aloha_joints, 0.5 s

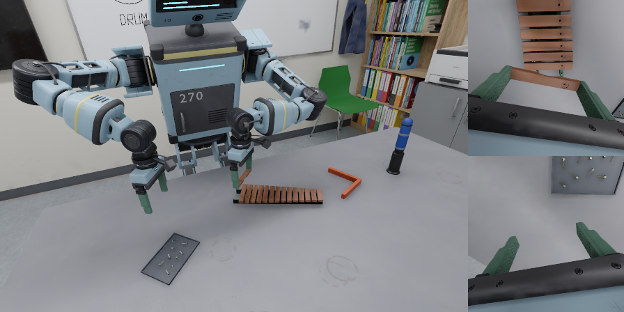R joints 125 47 -125 111 -90 63 2, 451 -249 122, 0 0 -100, 87 -50 0, 94. L joints 85 22 -82 107 66 -94 128, 408 46 95, 1 -1 -100, 72 -69 1, 104. Torso joints 449. Base. Camera 1098 -184 585, -84 25 -49, 32 95 -7
[1.489, 0.380, -1.431, 1.868, 1.146, -1.645, 2.241, 0.95, 2.187, 0.812, -2.187, 1.942, -1.575, 1.105, 0.033, 0.85, 0.449, 0.000, 0.000, 0.000]

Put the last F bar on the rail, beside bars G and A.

[1.422, 0.313, -1.459, 1.792, 1.058, -1.605, 2.477, 0.86, 2.192, 0.815, -2.185, 1.945, -1.574, 1.107, 0.033, 0.85, 0.448, 0.000, 0.000, 0.000]
